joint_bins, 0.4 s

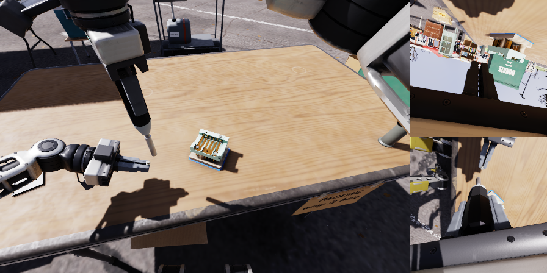R joints 106 -8 -81 76 -76 100 -37, 364 121 312, 0 -1 -100, 83 55 -1, 34. L joints 18 64 -44 103 137 -53 -91, 363 159 99, 5 -94 -32, 99 8 -7, 4. Torso joints 390. Base. Head 0 49. Camera 118 0 500, 66 0 -75, 0 -100 0

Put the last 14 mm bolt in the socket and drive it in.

128 128 128 128 128 128 128 0 122 115 132 129 130 132 112 0 128 128 128 128 128 128
